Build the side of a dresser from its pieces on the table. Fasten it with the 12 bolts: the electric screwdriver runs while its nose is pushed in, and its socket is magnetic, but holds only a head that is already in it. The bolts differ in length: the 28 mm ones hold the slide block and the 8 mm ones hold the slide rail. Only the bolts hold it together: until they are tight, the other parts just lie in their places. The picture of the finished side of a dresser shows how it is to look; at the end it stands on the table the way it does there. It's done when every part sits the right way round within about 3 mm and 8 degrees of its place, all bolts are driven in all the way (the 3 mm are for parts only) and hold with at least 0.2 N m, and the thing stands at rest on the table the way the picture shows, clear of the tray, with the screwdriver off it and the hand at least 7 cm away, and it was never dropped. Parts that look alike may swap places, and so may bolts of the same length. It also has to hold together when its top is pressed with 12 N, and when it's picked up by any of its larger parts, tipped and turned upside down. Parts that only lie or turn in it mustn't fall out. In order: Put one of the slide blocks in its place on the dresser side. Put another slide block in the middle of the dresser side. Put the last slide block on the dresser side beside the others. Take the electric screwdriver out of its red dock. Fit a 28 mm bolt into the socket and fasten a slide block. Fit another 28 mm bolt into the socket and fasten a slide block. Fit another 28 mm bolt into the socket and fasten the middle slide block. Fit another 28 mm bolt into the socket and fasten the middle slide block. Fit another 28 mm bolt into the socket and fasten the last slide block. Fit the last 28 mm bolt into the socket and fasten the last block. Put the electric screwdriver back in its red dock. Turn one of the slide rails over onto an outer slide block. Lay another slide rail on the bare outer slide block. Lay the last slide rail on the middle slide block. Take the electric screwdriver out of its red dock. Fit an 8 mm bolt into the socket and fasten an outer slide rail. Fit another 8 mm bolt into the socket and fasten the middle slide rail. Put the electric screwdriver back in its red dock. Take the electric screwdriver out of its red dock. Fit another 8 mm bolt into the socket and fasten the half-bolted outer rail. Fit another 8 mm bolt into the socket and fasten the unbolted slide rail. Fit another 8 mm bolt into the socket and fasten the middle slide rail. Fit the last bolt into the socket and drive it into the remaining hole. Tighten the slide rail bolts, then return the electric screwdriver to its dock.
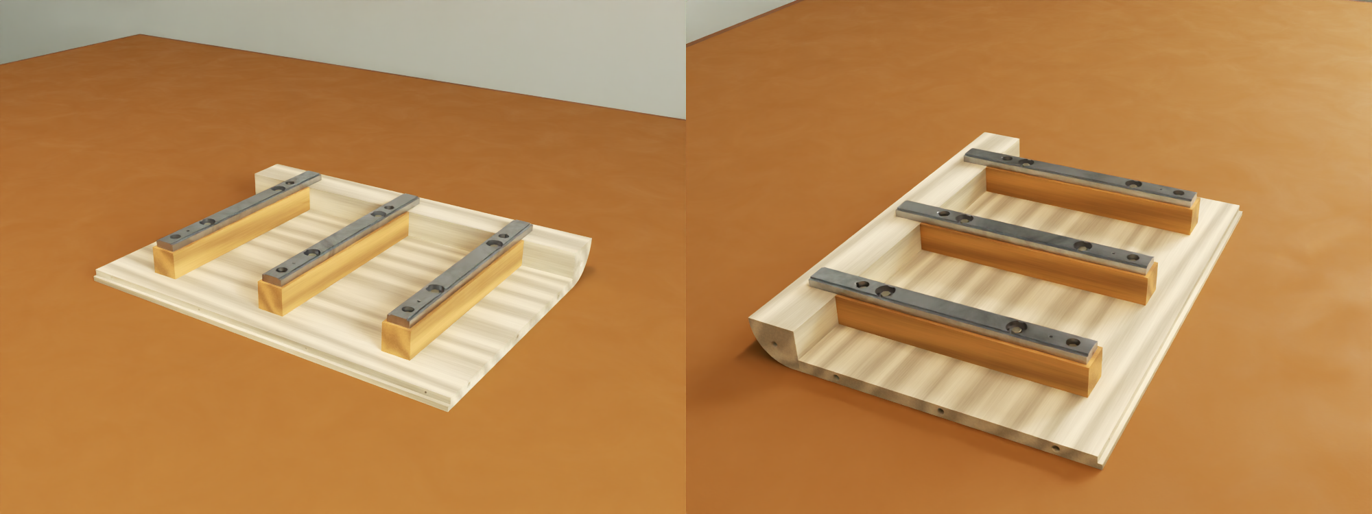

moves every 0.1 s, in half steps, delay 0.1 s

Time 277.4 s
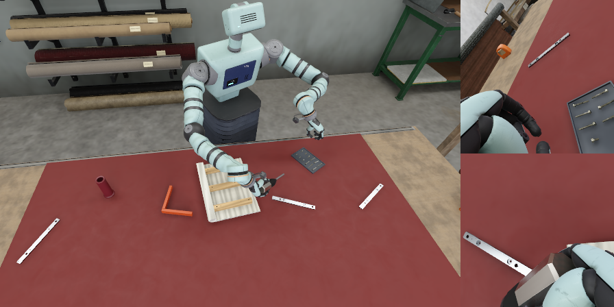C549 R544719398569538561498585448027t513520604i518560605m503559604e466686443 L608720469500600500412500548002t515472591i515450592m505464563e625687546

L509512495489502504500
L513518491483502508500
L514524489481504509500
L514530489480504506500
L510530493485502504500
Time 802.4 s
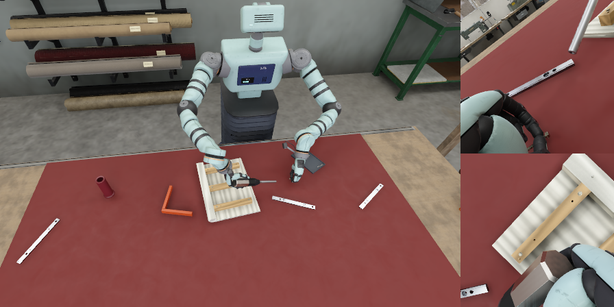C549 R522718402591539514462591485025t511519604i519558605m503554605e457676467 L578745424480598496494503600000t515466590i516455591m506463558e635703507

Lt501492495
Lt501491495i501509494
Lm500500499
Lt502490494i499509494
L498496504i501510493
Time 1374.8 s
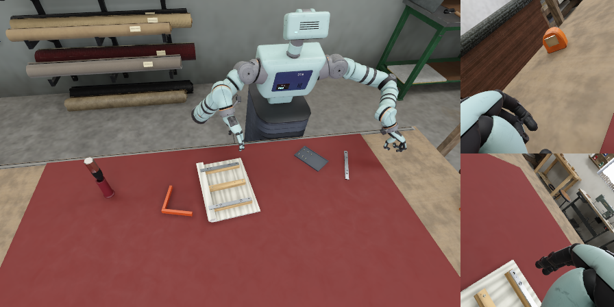C549 R510687431500600500548500412081t512489603i520588605m506590605e468699487 L705728456497598479405503532015t514480591i514441591m505464562e713686543

L494482499500510500500
L490480498500518500500
L485484495500526500500
L479490493500532500500
L476496494500536500500
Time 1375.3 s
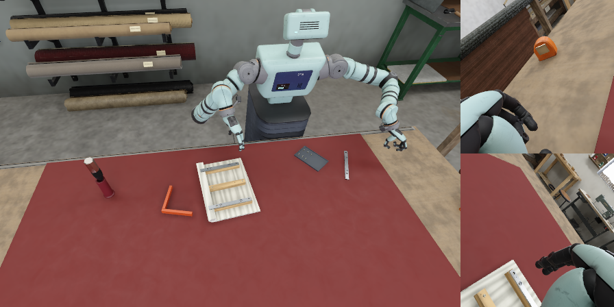C549 R510687431500600500548500412081t512489603i520588605m506590605e468699487 L702724455494598480410503544015t514480591i514441591m505464562e714683544

L477496492498536499500
L478496490497536501500
L475498491499536502500
L475498491500536500500
L477498492500538500500
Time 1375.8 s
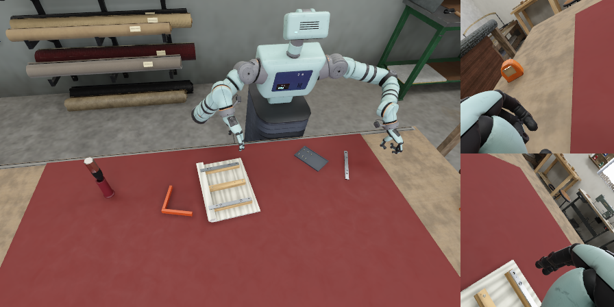C549 R510687431500600500548500412081t512489603i520588605m506590605e468699487 L695724453488598483430504572015t514480591i514441591m505464562e714683547

L477496492499538502500
L475496493499536502500
L473498492500536500500
L475498493500536500500
L476498494500536500500
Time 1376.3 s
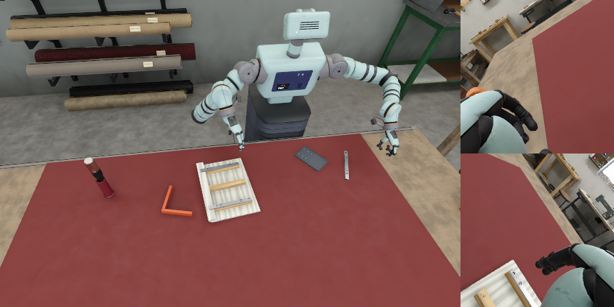C549 R510687431500600500548500412081t512489603i520588605m506590605e468699487 L688724450483598489460503591015t514480591i514441591m505464562e714682547

L477496492499536502500
L475496491499536502500
L475496491500536500500
L475498491500536500500
L477498492498536499500
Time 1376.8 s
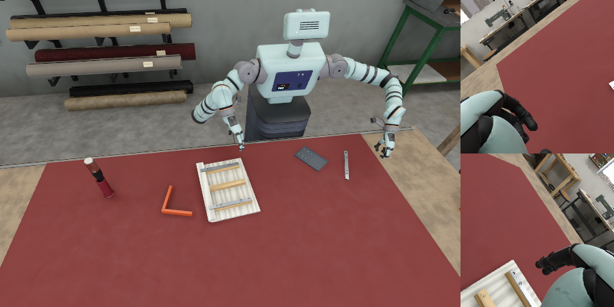C549 R510687431500600500548500412081t512489603i520588605m506590605e468699487 L682724448480598496493503600015t514480591i514441591m505464562e714683543

L478496490498538499500
L477496492499538502500
L477496492499536502500
L477496492500536500500
L477496492500536500500
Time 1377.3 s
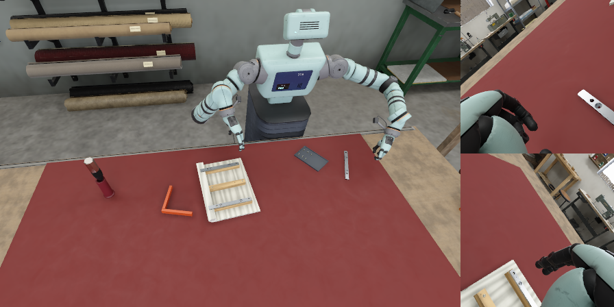C549 R510687431500600500548500412081t512489603i520588605m506590605e468699487 L675724445479598502528504596015t514480591i514441591m505464562e712686537

L477496492500536500500
L477496492500536500500
L475496491500536500500
L474496490500536500500
L474496490500536500500
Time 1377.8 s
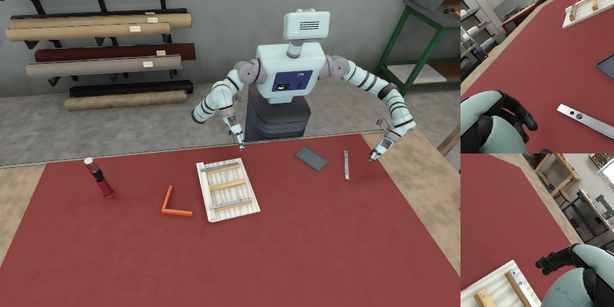C549 R510687431500600500548500412081t512489603i520588605m506590605e468699487 L669724443481598509559504581015t514480591i514441591m505464562e709690527

L475498491500536500500
L475496491500536500500
L475496493500536500500
L475496493498536499500
L476498494498536499500
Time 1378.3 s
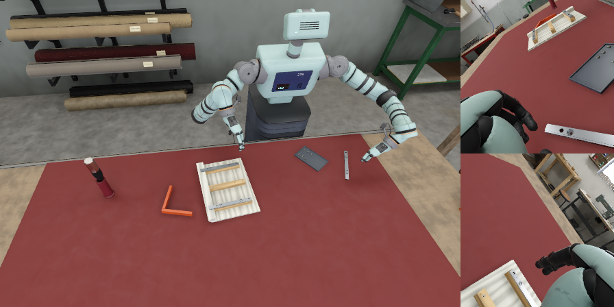C549 R510687431500600500548500412081t512489603i520588605m506590605e468699487 L662724440485598515583504555015t514480591i514441591m505464562e703692515

L475498491500536500500
L474498490500536500500
L475496493501536498500
L474496495501536498500
L475498493500536500500
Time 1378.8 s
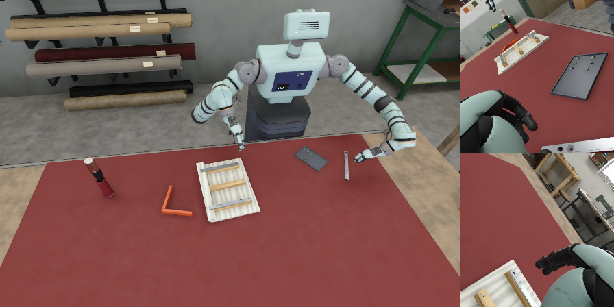C549 R510687431500600500548500412081t512489603i520588605m506590605e468699487 L656724438492598519597504523015t514480591i514441591m505464562e696691503

L475498491500536500500
L476496489498536499500
L478496490498536499500
L477498492500534500500
L478502495500532500500
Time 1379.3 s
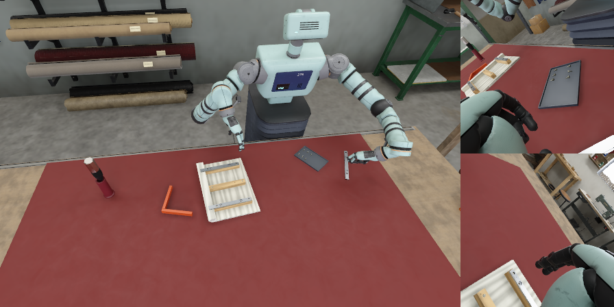C549 R510687431500600500548500412081t512489603i520588605m506590605e468699487 L650725435499598521599504488015t514480591i514441591m505464562e686688491

L482508496498526499500
L487512499498516499500
L494514499500508500500
L497514501
hold
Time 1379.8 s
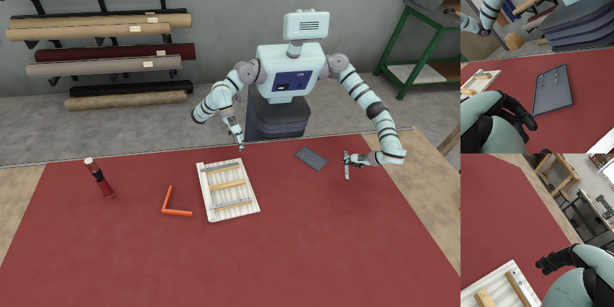C549 R510687431500600500548500412081t512489603i520588605m506590605e468699487 L645728433503598521595504469015t514480591i514441591m505464562e678688485

hold
hold
hold
hold
L501498503
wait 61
L501502503
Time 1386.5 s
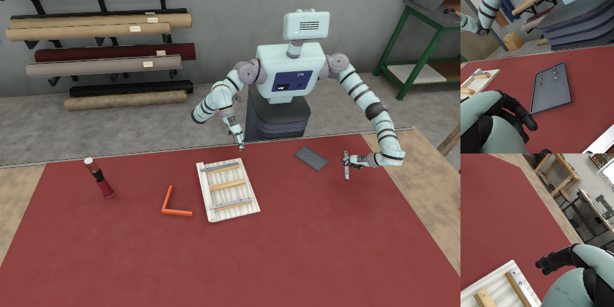C549 R510687431500600500548500412081t512489603i520588605m506590605e468699487 L645729433503598521595504469015t514480591i514441591m505464562e678688485

L503510503
L505524504500496500500
L506536505500494500500
L508544506500494500500
L509546504498494499500
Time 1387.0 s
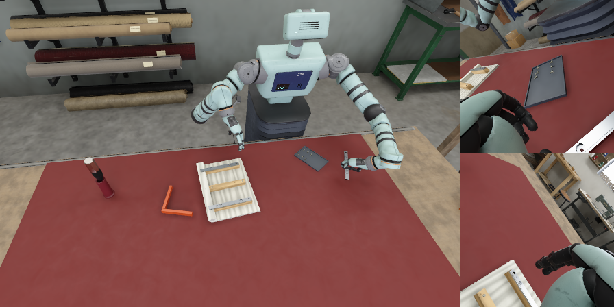C549 R510687431500600500548500412081t512489603i520588605m506590605e468699487 L647737434502598521596504472015t514480591i514441591m505464562e677693486

L507540503
L503530503498498499500
L501522503
L501518503
L499514502500500500500
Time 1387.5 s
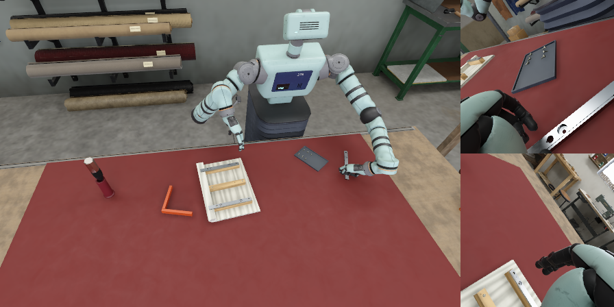C549 R510687431500600500548500412081t512489603i520588605m506590605e468699487 L648746434502598520596503474015t514480591i514441591m505464562e675696487

L501510503
L501504503
hold
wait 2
Lt499501501
hold
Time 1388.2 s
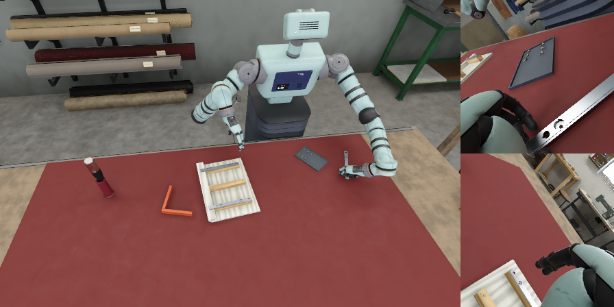C549 R510687431500600500548500412081t512489603i520588605m506590605e468699487 L648748433503598520596503474015t514480590i514441591m505464562e674697486

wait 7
Lt499499501i500502500
Li500501500
Lt500496499i501503499m500500499
Lt500493498i501506498m500500497
Lt500492498i501507498
Lt500493499m500500497
Lt500496500m500500497
Lt500496500i500503500
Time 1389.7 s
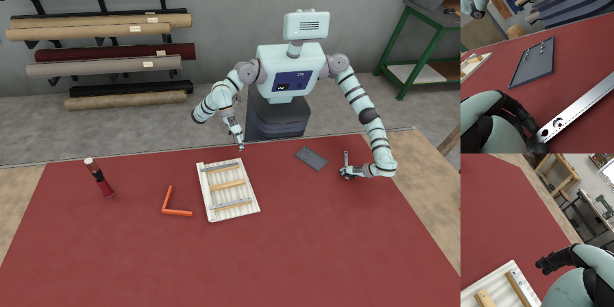C549 R510687431500600500548500412081t512489603i520588605m506590605e468699487 L648748433502598520596503474006t515474588i515448589m505464559e674697487

Li501503499m500500497
Lt501494499i501505499
Li501506498m500500497
hold
Lt501493498m500499498
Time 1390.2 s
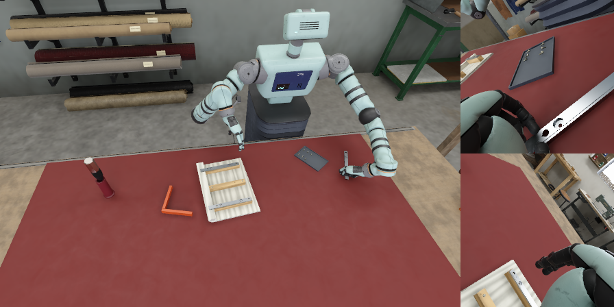C549 R510687431500600500548500412081t512489603i520588605m506590605e468699487 L648748433502598520596503474005t515473589i515448590m505464555e674697486

hold
Lm500499499
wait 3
L500498504
L500494504497500501500
L500488504495500502500
L499482506493500501500i501507497
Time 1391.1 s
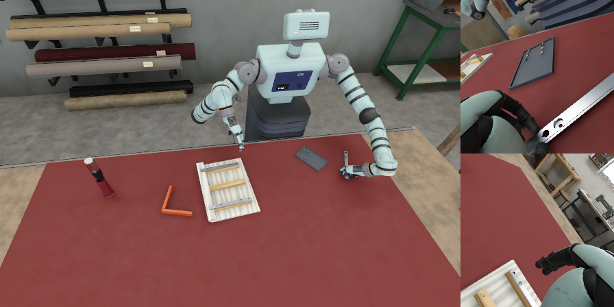C549 R510688431500600500548500412081t512489603i520588605m506590605e468699487 L648747433502598519596503474005t515473590i515448591m505462553e675697487

L501474507488500503500t501493497
L504468506485500504500
L504468506482500505500
L501470507482500505500
L502476505487500505500
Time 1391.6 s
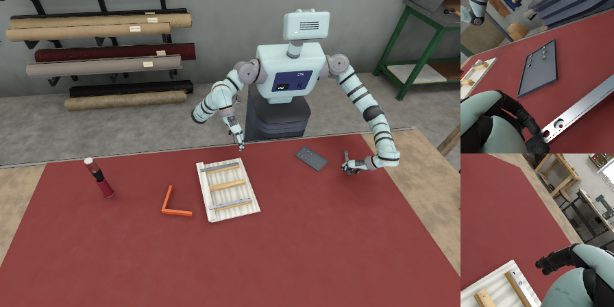C549 R510687431500600500548500412081t512489603i520588605m506590605e468699487 L648741434499600506596502473005t515473590i515448591m505462553e682698492

L501484503492500503500
L501492503
hold
hold
L501496503499500502500
hold
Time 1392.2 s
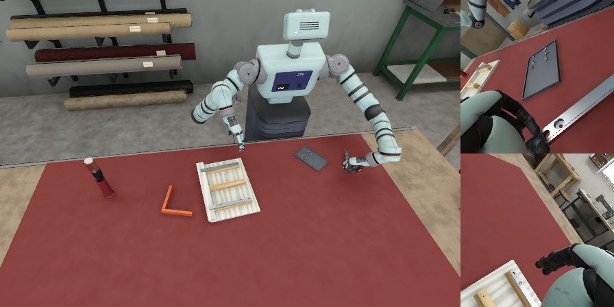C549 R510687431500600500548500412081t512489603i520588605m506590605e468699487 L648738434497600501596503473005t515473590i515448591m505462553e685699495

hold
hold
R509498500501498498500
R530504492503496493500
R560510483506492487500
R596514477509488484500e546508457
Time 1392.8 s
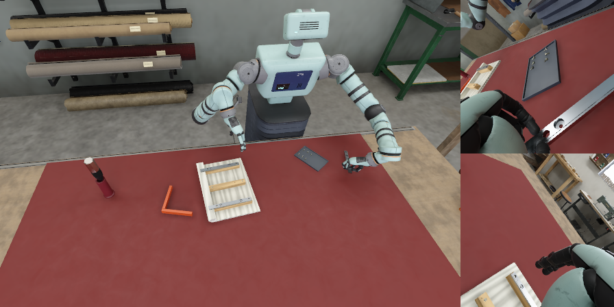C549 R513688430502600502549500413081t512489603i520588605m506590605e470699486 L648738434497600500596503473005t515473590i515448591m505462553e685699495

R631514473512484479500e560502446
R662514477513478477500e579502437
R693512486512474479500e597498432
R720510503510472483500e613486430
R735510523506470487500e624474435
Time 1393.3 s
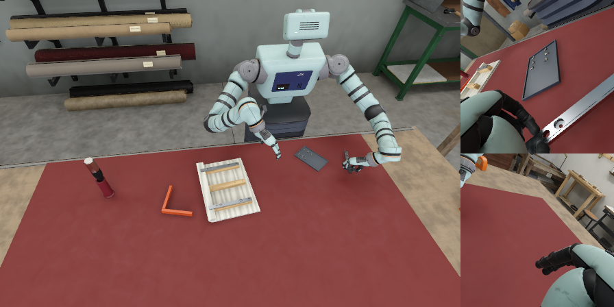C549 R552693424518597515563501423081t512490603i520588605m506590605e487699470 L648738434497600500596503473005t515473590i515448591m505462553e685699495

R741512545500468491500e631464443
R735520567493468497500e635452453
R717528583485468504500e635442469
R690538590477470507500e630436484
R659546589470472508500e618436496 Le491506496
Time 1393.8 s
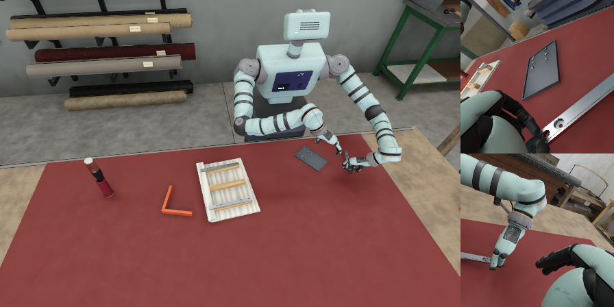C549 R615699436513597520583500445081t512490603i520588605m506590605e523686455 L649738434497600500596503473005t515473590i515448591m505462553e685699495

R626550576465472509500e607438506
R596550559464474508500e592442515
R572546544465478509500e577448519 L497496501
R550536529469482506500e561460521
R531526518474486504500e543472517
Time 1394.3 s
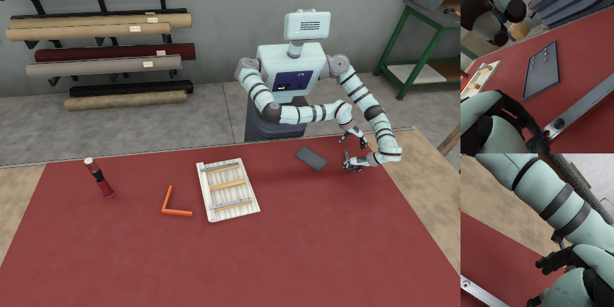C549 R648713453501600492595497468081t513490603i520588605m506590605e551668457 L649738434497600500596503473005t515473590i515448591m505462553e684700495

R517514510483490503500e529480513
R506506505493494501500
hold
hold
hold
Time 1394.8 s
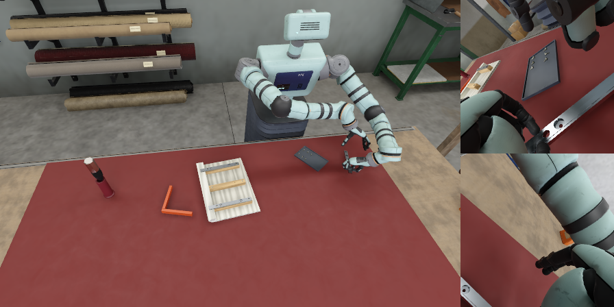C549 R653718454499598479597496476081t513490603i520588605m506590605e557664460 L649738434497600500596503473005t515473590i515448591m505462553e684700495

R499496502498500499500 Lt500492497
hold
hold
Rt500503501i500496501m500496500
R497500503t500509501i500490501m500490500
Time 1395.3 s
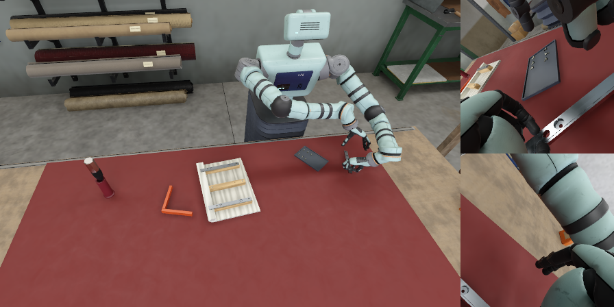C549 R653718454499598478597495476081t513490603i520588605m506590605e558664460 L649738434497600500596503473005t515473590i515448591m505462553e684700495

R497504503t500511501i500489500m500488500
R497510501t500512500i500492499m500488500
R497514501t500511500i500492499m500488500
R497518501t500512500i500489500m500488500
R496520498t500508500i500492500
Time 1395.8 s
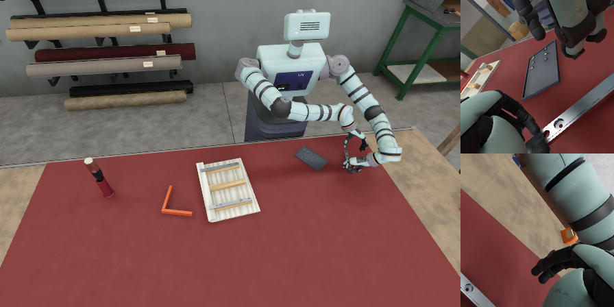C549 R653721454499598478597495476054t513506605i520572605m506572605e558665460 L649738434497600500596503473005t515473590i515448591m505462553e684700495

R496522498t500505500i500499500m500499500
R496522500t501510499i500497500m500497499
R497518501t501515498i499494499m500494499
R500514500i499493499m499493499
R500508500t500510498i500493499m499493499
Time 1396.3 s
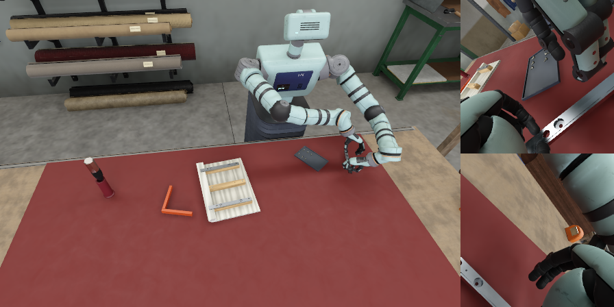C549 R653727453499598478597495476029t513521604i519563605m506563604e558670461 L649738434497600500596503473005t515473590i515448591m505462553e684700495

R497504501t499493501i501501501m500501501
Ri501502501
R497496501
hold
hold
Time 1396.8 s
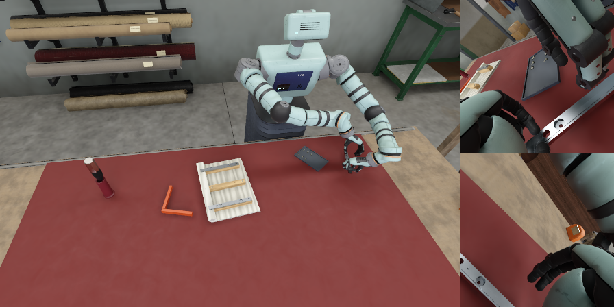C549 R653728453499598478597495476033t512517604i520562605m505563605e558671461 L649738434497600500596503473005t515473590i515448591m505462553e684700495

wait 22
R497502501
R498508499
R497514497
R496520494
R496528494499500502500
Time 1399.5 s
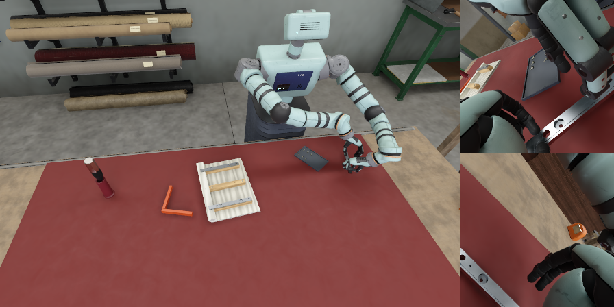C549 R653731452499598478597495476034t512517604i520562605m505563605e558673461 L649738434497600500596503473005t515473590i515448591m505462553e684700495

R497532497e509516509
R499528497
R499524497
R497518497499500502500
R496510498
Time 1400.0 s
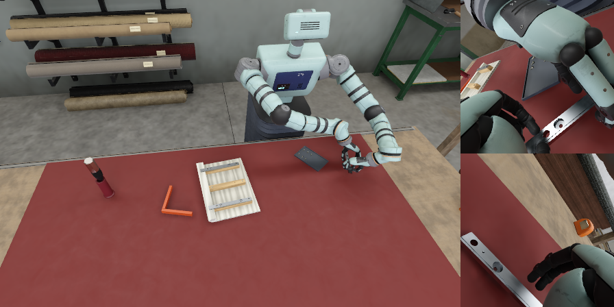C549 R653740451498598478597497476034t512517604i520562605m505563605e559677463 L649738434497600500596503473005t515473590i515448591m505462553e684700495

hold
hold
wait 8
Lt499492496
hold
hold
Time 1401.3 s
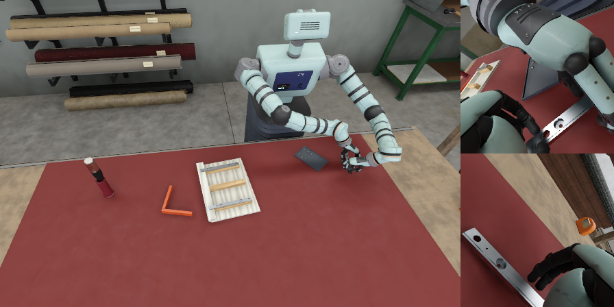C549 R653741450497598478597497476034t512517604i520562605m505563605e560678463 L649738434497600500596503473005t514473590i515448591m505462553e684700495

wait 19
Lt500492496
hold
hold
hold
R498496504
hold
R499496502t500504500i500495500m500495500
Rt501505500i500497500m500498500
Rt501512498i499494499m500495498
Rt502518495i499491498m500491497
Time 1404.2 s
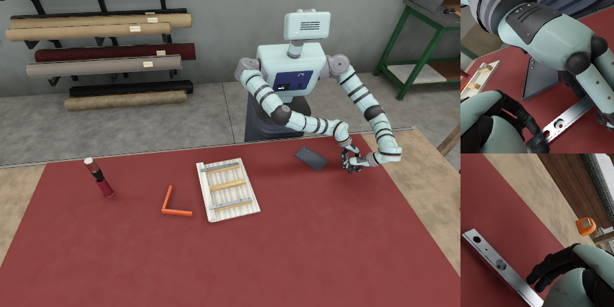C549 R653741450497598478597497476027t513520604i520559605m505560605e560678463 L649738434497600500596503473005t514473590i515448591m505462553e684700495

Rt501518494i499490497m500490497
Rt499494502i501502501m500501502
Rt499495502i500501501m500503502
Rt500504500i500497500m500499500
Rt501516495i499491497m499492497
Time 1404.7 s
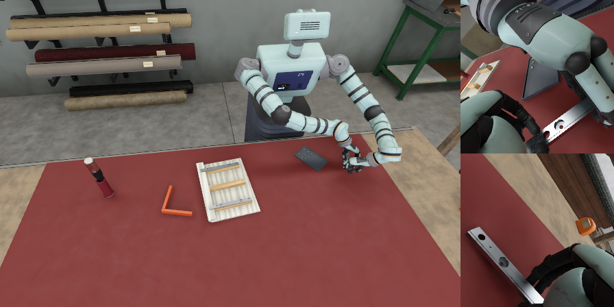C549 R653741450497598478597497476019t513525604i520556605m506556605e560678463 L649738434497600500596503473005t514473590i515448591m505462553e684700495

Rt502518494i499490497m499491497
Ri499490497m500492497
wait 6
Rm499493498
hold
Rt501516494
hold
hold
Lt501492496
hold
hold
hold
hold
hold
Lt501493497i501506498
Lt500497499i500503499
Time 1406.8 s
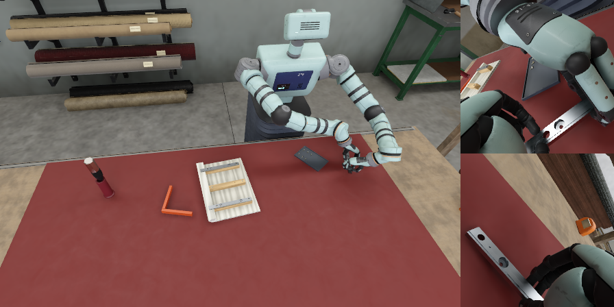C549 R653741450497598478597497476012t513529603i520553605m505553605e560678463 L649738434497600500596503473005t514473590i515448591m505462553e684700495

Lt500501500i500499500
hold
Lt500502500i500498500
Lt500503500i500497500
Rm500493497 Lt499505501i499495500
